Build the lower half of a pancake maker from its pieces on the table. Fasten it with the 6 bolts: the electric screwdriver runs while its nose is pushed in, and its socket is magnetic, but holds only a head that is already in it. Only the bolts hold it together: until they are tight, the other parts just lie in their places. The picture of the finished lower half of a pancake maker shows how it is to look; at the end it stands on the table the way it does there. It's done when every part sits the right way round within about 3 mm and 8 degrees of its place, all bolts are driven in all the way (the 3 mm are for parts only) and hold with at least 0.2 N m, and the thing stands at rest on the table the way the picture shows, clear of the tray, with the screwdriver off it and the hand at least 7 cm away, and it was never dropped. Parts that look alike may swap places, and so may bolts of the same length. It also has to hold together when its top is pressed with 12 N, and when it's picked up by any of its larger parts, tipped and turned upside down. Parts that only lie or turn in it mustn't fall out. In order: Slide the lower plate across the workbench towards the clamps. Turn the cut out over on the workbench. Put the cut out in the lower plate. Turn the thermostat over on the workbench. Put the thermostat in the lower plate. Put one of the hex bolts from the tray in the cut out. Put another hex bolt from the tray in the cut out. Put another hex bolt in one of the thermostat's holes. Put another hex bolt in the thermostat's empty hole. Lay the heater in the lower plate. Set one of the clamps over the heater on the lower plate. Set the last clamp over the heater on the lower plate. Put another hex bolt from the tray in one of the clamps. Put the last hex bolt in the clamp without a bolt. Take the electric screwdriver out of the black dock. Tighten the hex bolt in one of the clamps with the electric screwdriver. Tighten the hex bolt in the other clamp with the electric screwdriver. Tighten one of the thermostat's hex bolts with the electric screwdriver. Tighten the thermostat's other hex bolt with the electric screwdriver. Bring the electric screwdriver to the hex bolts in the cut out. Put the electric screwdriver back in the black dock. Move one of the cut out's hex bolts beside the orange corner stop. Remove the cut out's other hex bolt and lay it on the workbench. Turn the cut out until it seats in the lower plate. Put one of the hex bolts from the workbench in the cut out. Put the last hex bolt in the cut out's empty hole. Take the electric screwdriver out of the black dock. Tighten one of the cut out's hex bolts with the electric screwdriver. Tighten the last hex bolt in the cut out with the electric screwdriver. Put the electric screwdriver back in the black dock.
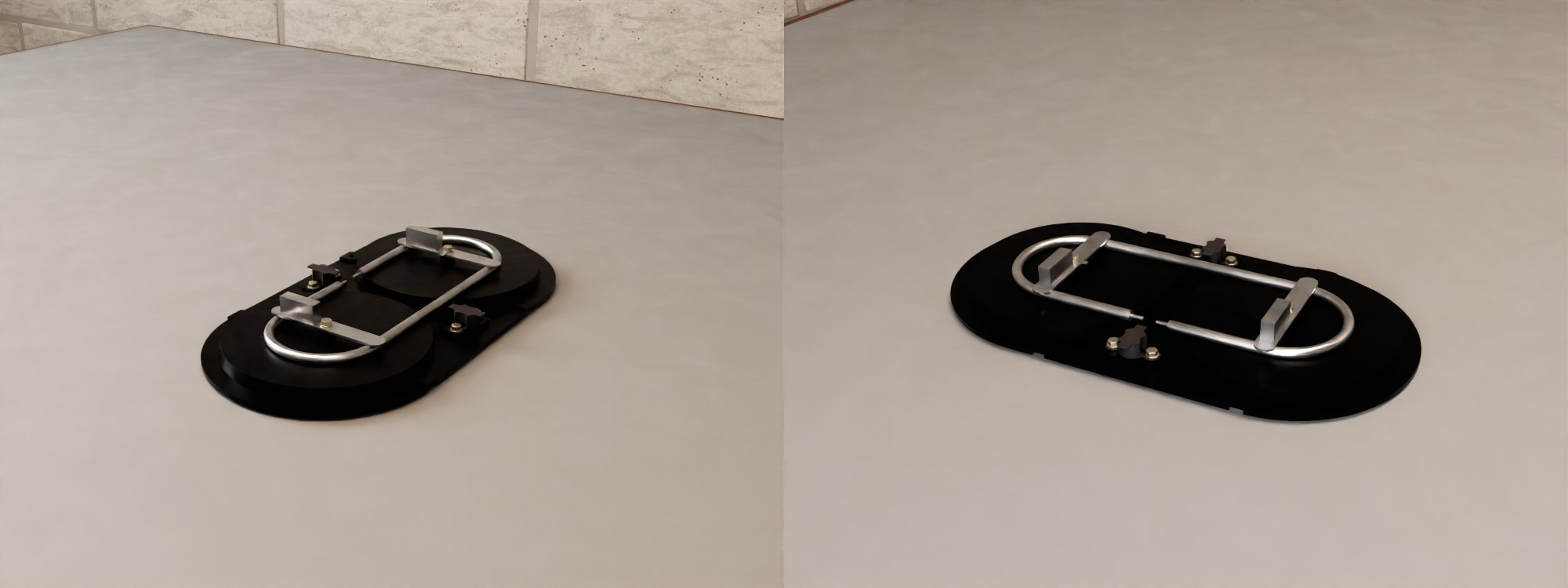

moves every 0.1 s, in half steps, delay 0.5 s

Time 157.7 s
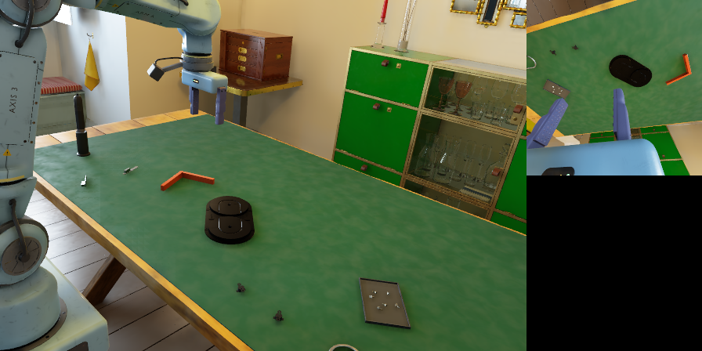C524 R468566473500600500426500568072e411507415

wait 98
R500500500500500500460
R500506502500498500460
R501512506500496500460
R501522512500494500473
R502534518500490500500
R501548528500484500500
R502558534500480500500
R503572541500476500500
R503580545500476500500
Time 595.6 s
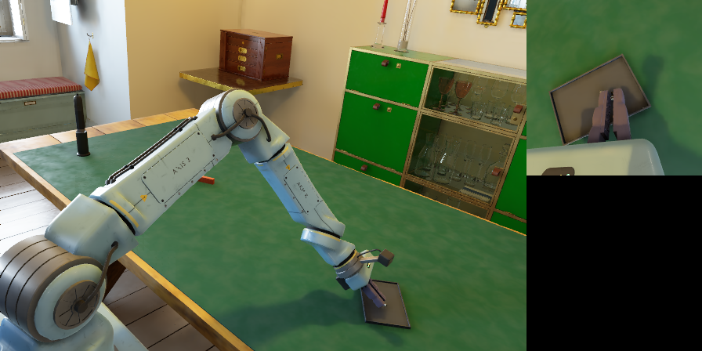C524 R579651428568567471461500408006e489557439

hold
hold
hold
hold
hold
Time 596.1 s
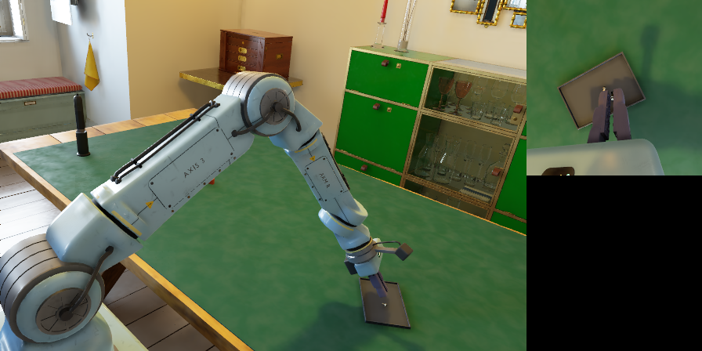C524 R579645428553582478461500408006e502542417

B500504500
B500511500
B500518500
B500526500
B500533500
B499539500
B499545500
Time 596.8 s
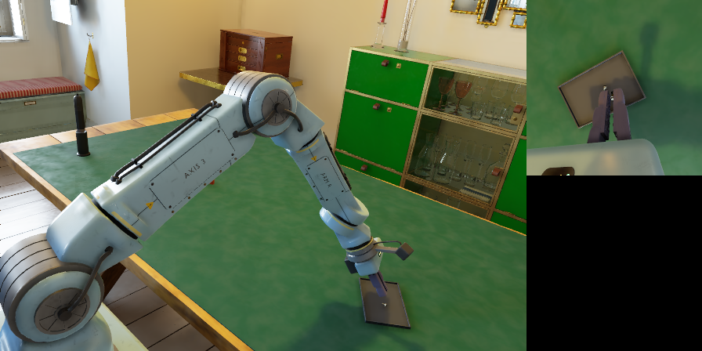C524 R577645430553582478461500408006e501542418

B500550501
B500555501
B500560500
B500563500
R500500500 B500565500
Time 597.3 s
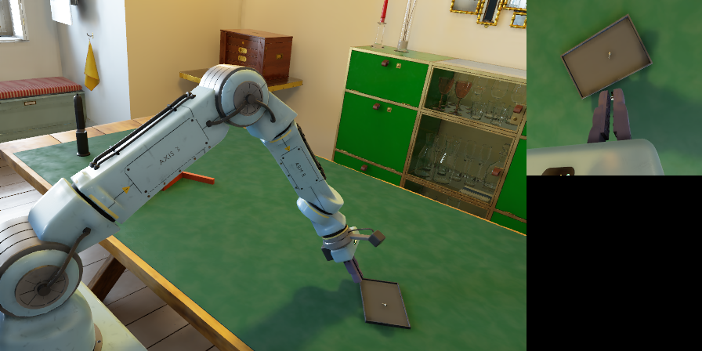C524 R563645442553582478461500408006e487542431

B500566500
B499569500
B499569501
B500567501
B500565500
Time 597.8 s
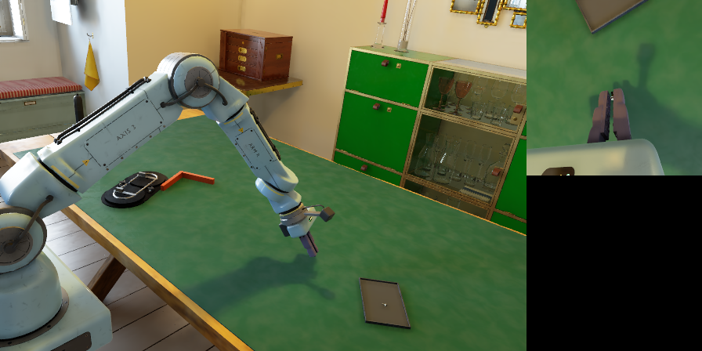C524 R539645465553582478461500408006e462542453

B500563500
B500560501
B500556501
B500551500
B500547500
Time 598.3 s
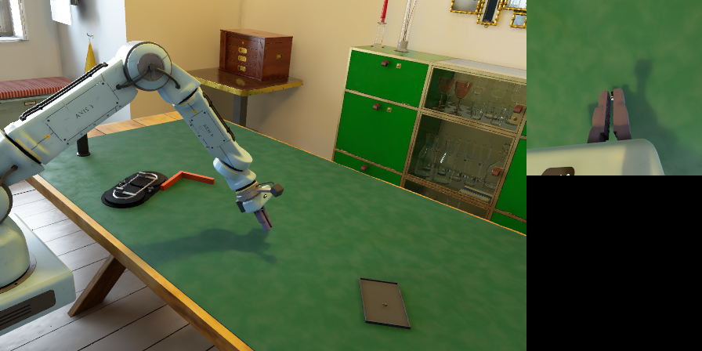C524 R511645491553582478462500408006e434542479

B500541500
B500535500
B500528500
B500521500
B500513500
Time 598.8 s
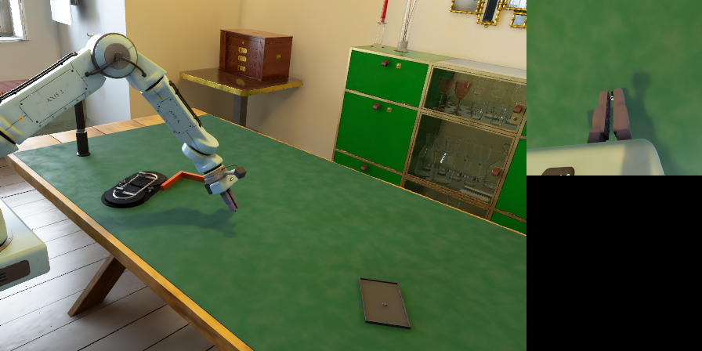C524 R490645510553582478462500408006e416542496

B500506500
hold
hold
hold
hold
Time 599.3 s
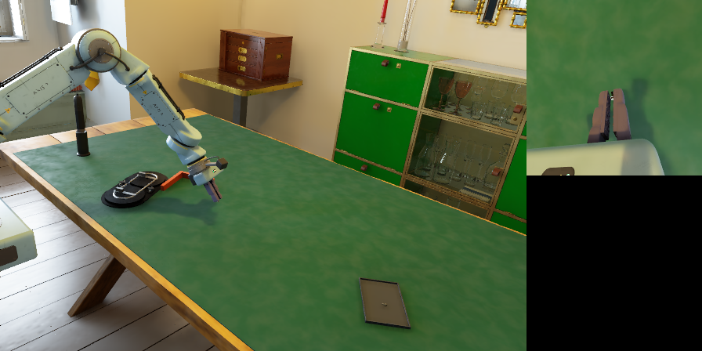C524 R478645521553582478462500408006e402542509

hold
hold
hold
hold
hold
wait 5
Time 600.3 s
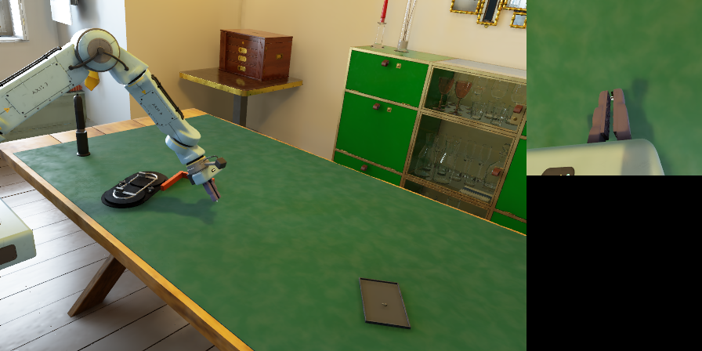C524 R478645521553582478462500408006e402542509

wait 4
R496500504500500502500
R491500507502500504500
R480498514503500506500
R469500523505498511500
R458500533506498517500
R449500541508498521500
R438498549509498523500
R432498553511498525500
R425498556513496530500
R423498558513496532500
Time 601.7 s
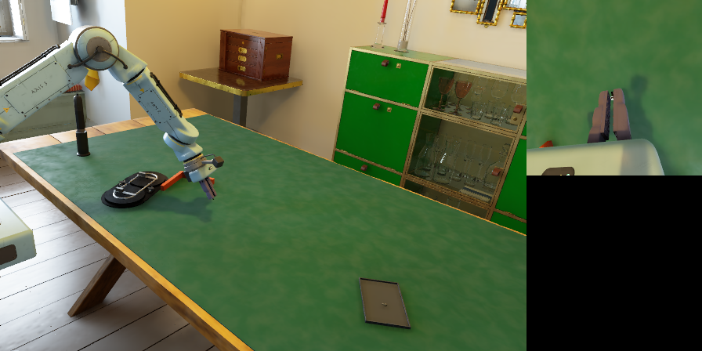C524 R473645525549585480462500407006e401540507

R425498560511498529500
R425498560511498529500
R425498560511496529500
R427500558511496529500
R425502560511498529500
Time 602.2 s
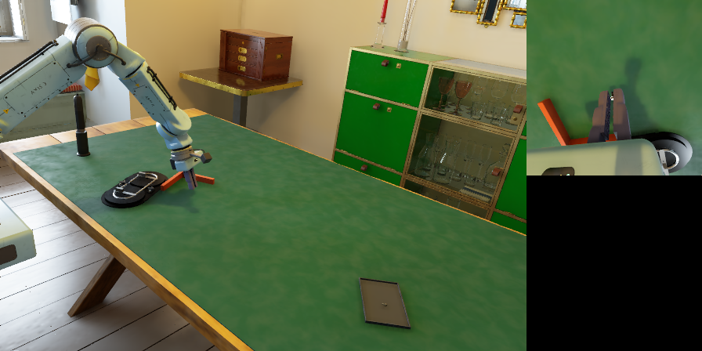C524 R456644538528595490465500406006e402537502

R425500560511498529500
R432498553509496527500
R443502544507498525500
R456514533506498519500
R471528523503498512500
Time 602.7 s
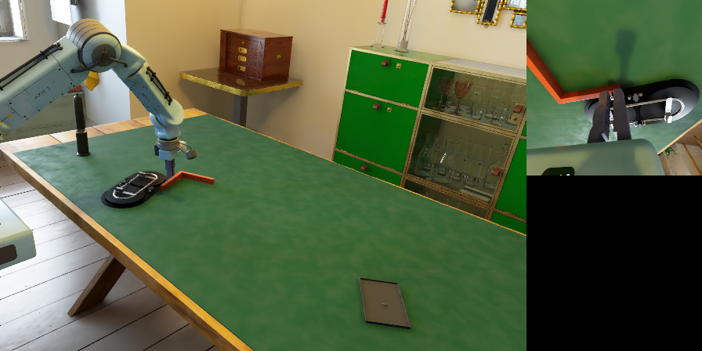C524 R433644556498600501468500405006e406540501

R485530512501500506500
R496522504
R500510500
R500504500
hold
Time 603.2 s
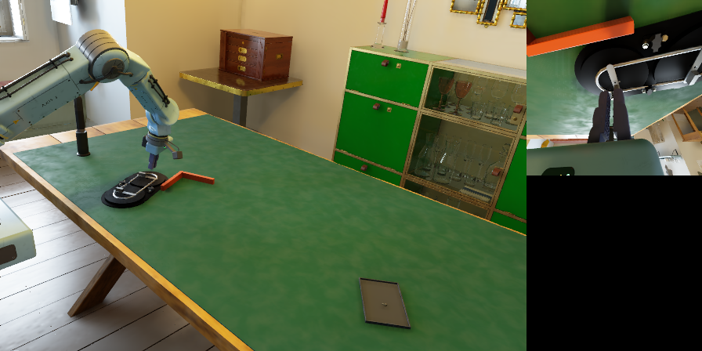C524 R417645568477597507471500404006e409547503

hold
hold
hold
hold
hold
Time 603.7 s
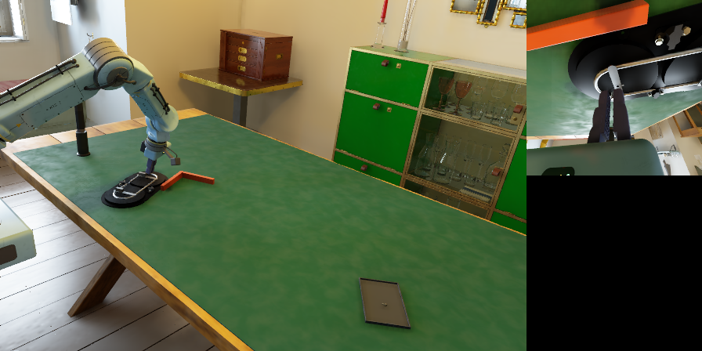C524 R416650569475596508470500404006e410549504

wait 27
R500500498
R498502496498500502500
R498504496496498502500
R498504496494498501500
R497504494494498501500
R497506494496498502500
R498506496
R500504498498500500500
R502504500
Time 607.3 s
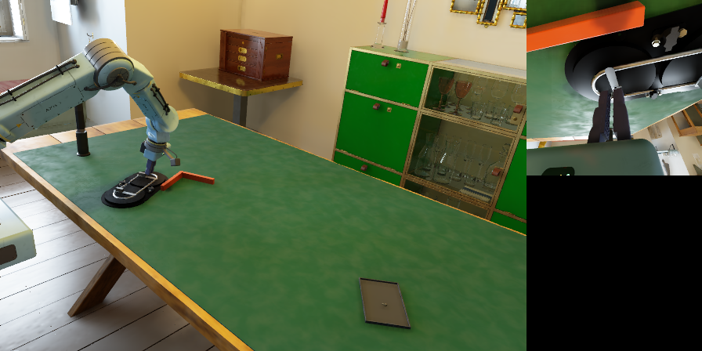C524 R415650568474596505471497404006e410550505

R500504502
R500504500
hold
hold
hold
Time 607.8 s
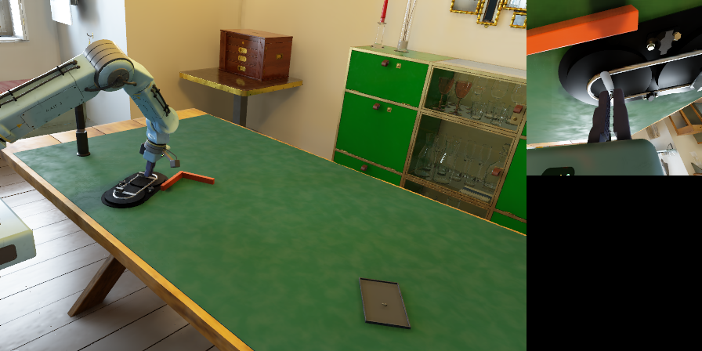C524 R415651567473596502472494404006e410550506

hold
hold
hold
hold
R500502500
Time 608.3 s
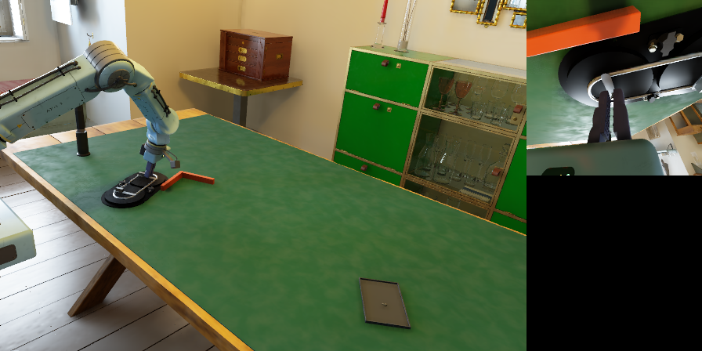C524 R415652567473596502472494404006e410551506

R500504500
R500504500
hold
hold
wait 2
R500500500500500500515
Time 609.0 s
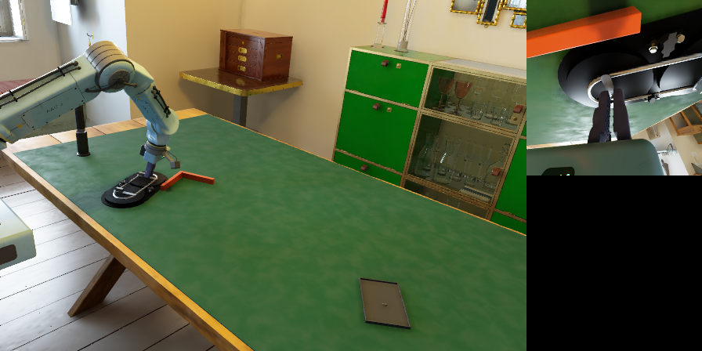C524 R415653567473596502472494404006e410551506

R500500500500500500504
hold
hold
hold
hold
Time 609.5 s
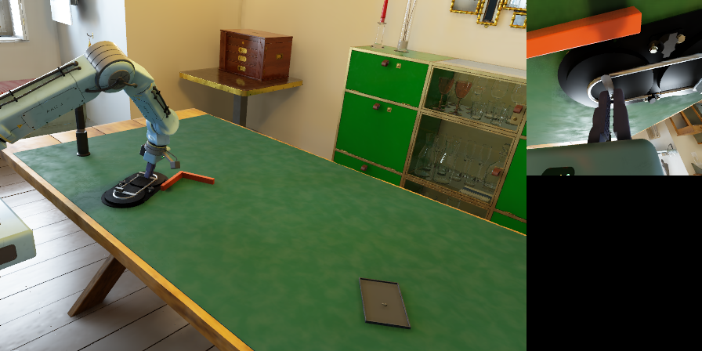C524 R415653567473596502472494404006e410551506

hold
hold
hold
hold
hold
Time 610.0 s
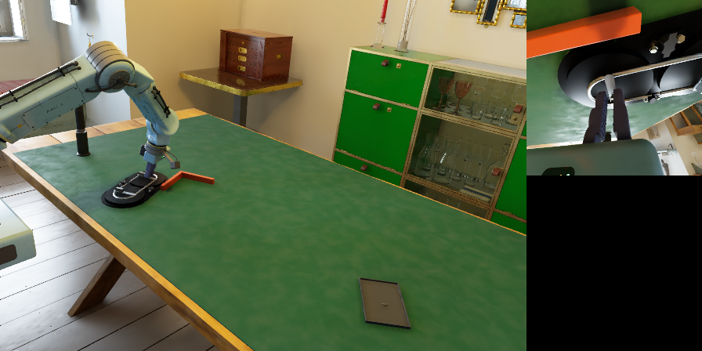C524 R415653567473596502472494404010e410551506

R500498500
R500496498
R500490498
R500486500
R500476500
R500470500
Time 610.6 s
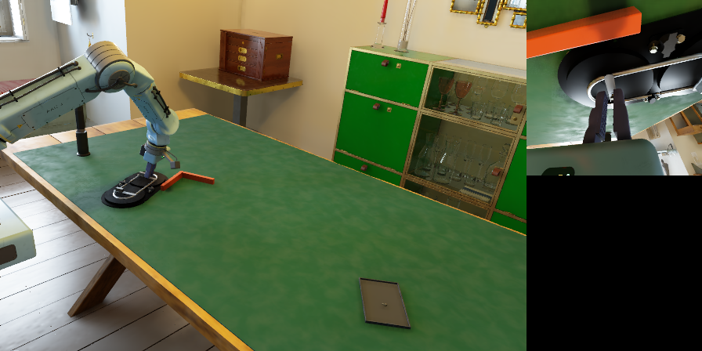C524 R415653567473596502472494404010e410551506

R500474500
R500482500
R500490500
hold
hold
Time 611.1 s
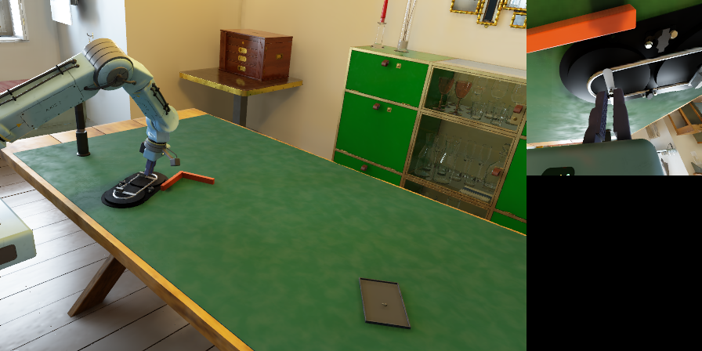C524 R415649567473596502472494404010e409549505

hold
hold
hold
hold
hold
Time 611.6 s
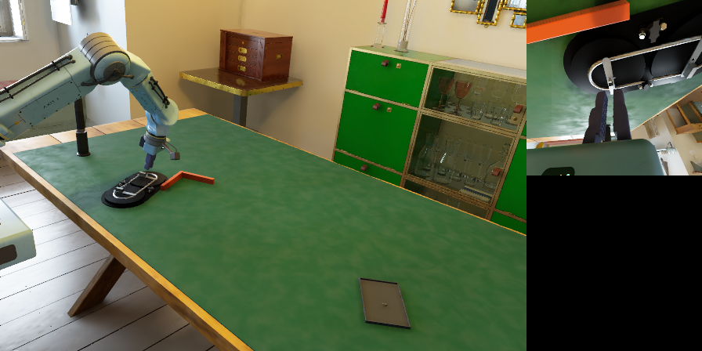C524 R415645567473596502472494404010e408546504

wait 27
B500499500
B500494500
B500486500
B500478500
B500471500
B500465500
B500459500
B500453500
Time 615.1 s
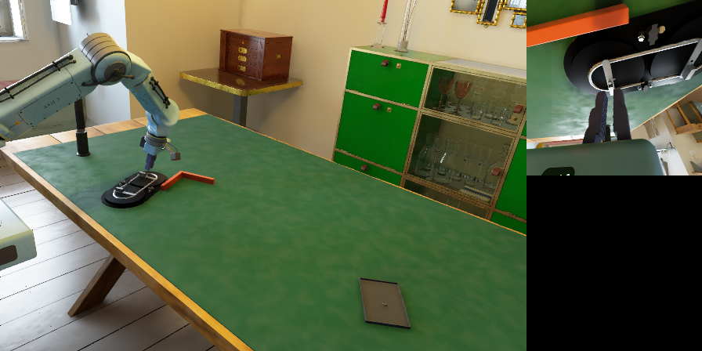C524 R416645566474596502472494404010e409546503

B500448500
B500443499
B500439499
B500437500
B500434500
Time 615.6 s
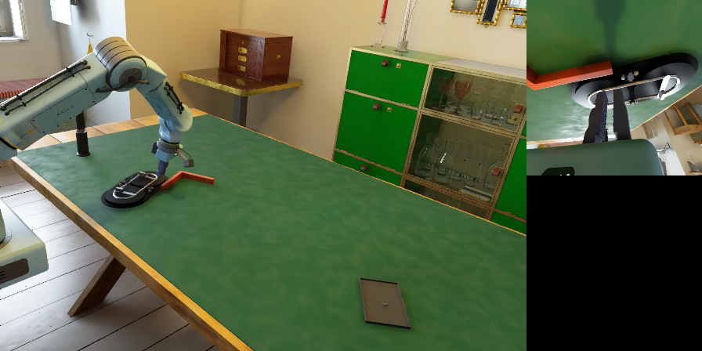C524 R430645553474596502472494404010e421546492

B500432500
B500433500
B500432500
B500432500
B500434500
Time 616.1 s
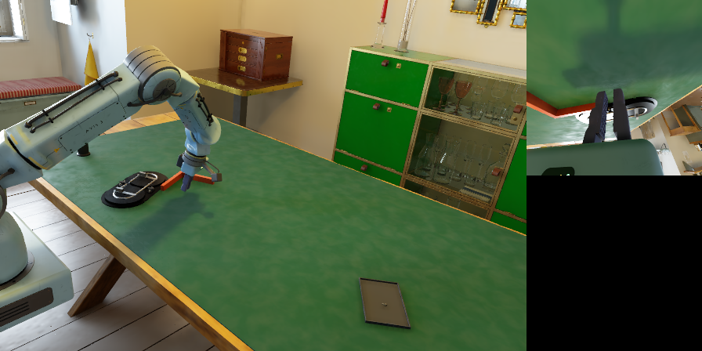C524 R454645531474596502472494404010e445546470

B501438499
B501442499
B500445500
B500450500
B500455500
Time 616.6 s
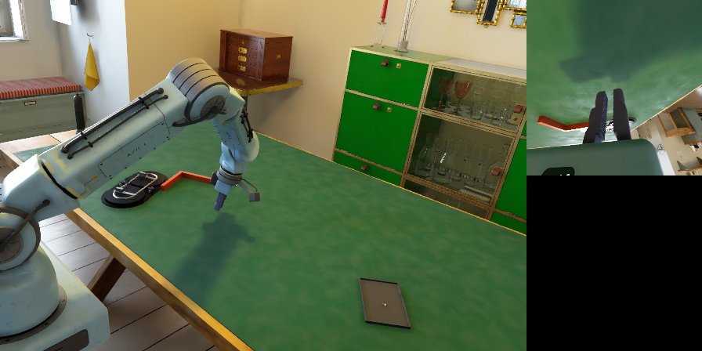C524 R482645505473596502472494404010e473546445

B500462500
B500468500
B500474500
B500482500
B500489500
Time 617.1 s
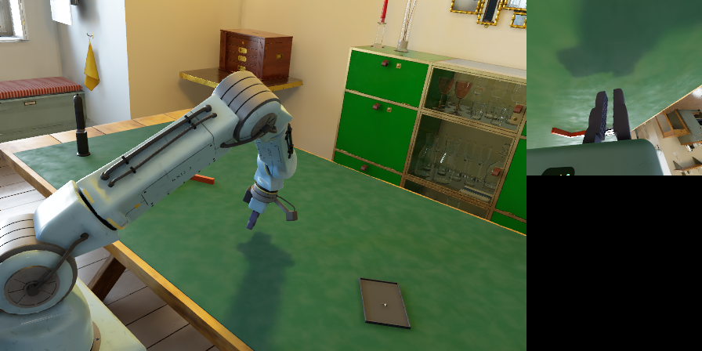C524 R507645483473596502472494404010e500546420

hold
hold
hold
hold
hold
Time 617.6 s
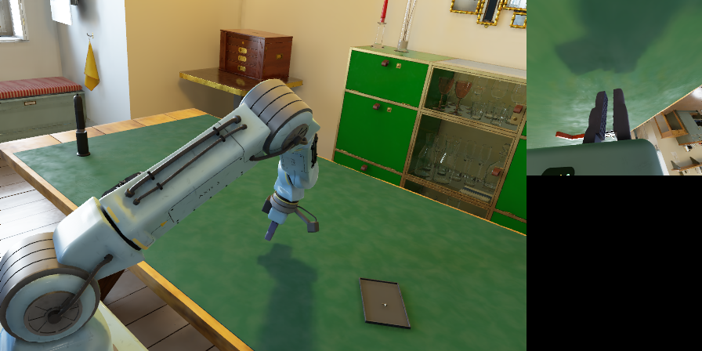C524 R516645474473596502472494404010e509546412

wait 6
R500500500500500500504
R502500498500504500500
R506500497500510498500
R513500493498520496497
R515500490497528494500
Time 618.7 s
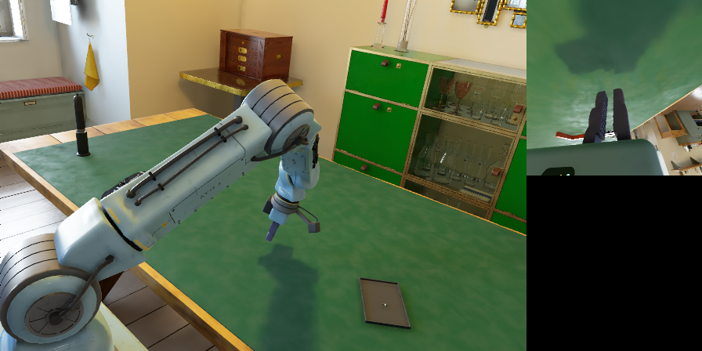C524 R516645474473596502472494404010e509546411

R520500486497532494500
R522498484497534494500
R524498485497536494500
R522500486495536491500
R522500486495536493500
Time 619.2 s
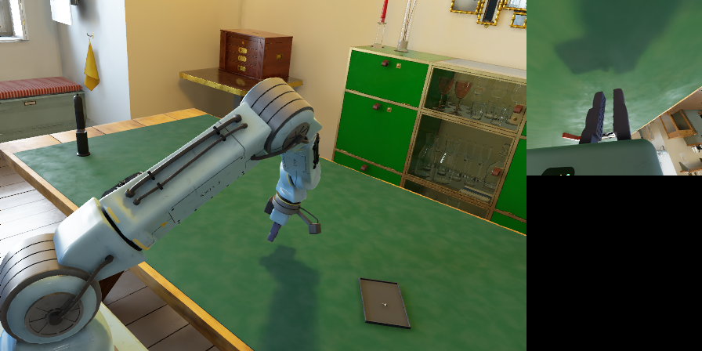C524 R518645473475597504464494407011e509545411

R522500486495536493500
R524500485495536493500
R522500486493536493500
R522498486492536495500
R524500487494534495500
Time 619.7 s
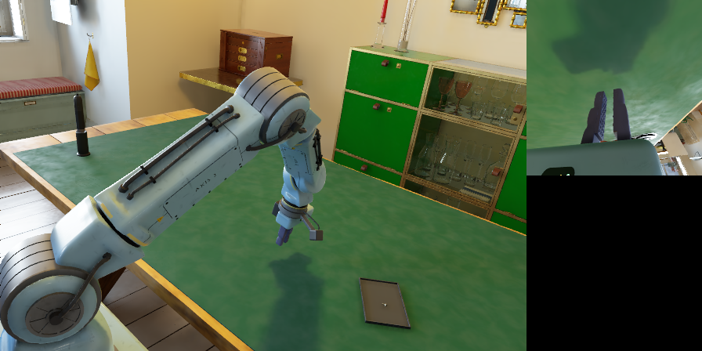C524 R524645469485599507433495426012e506540410

R524500485492534495500
R522500484492536497500
R522500484492536497500
R522500484492534497500
R522500486492536499500
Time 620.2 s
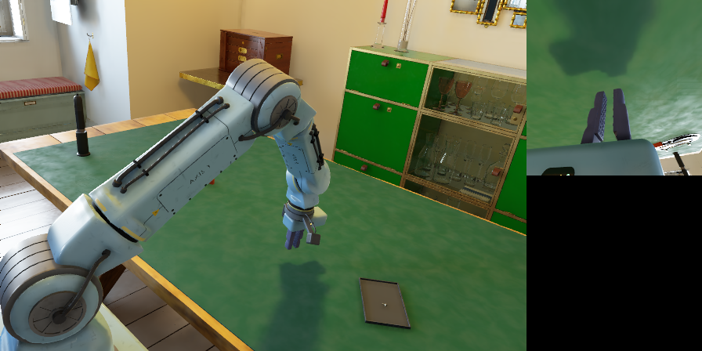C524 R530645466491599505413495451012e503538412

R524500485492536499500
R522500486490534499500
R522500486492534501500
R524500487492536501500
R524500485492536501500
